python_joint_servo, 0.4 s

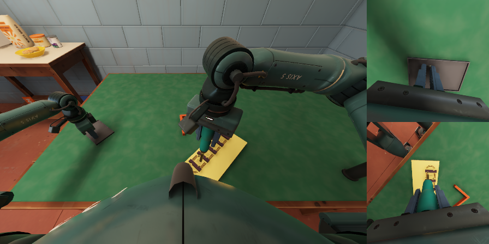R joints 93 29 -78 127 -80 99 -51, 305 -66 215, 1 0 -100, 50 86 1, 35. L joints 61 66 -73 85 -101 79 154, 463 435 17, 0 0 -100, 70 72 0, 11. Torso joints 338. Base. Head 0 48. Camera 108 0 504, 67 0 -74, 0 -100 0
right.servo_j([1.624, 0.506, -1.360, 2.217, -1.401, 1.733, -0.887])
right.gripper.move(0.035)
left.servo_j([1.060, 1.157, -1.282, 1.479, -1.758, 1.372, 2.681])
left.gripper.move(0.011)
torso.move(0.338)
base.move(0.000, 0.000, 0.000)
head.move(-0.001, 0.836)

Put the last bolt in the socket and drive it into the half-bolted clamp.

right.servo_j([1.626, 0.505, -1.359, 2.217, -1.400, 1.733, -0.885])
right.gripper.move(0.001)
left.servo_j([1.074, 1.130, -1.277, 1.462, -1.763, 1.389, 2.690])
left.gripper.move(0.009)
head.move(-0.004, 0.835)
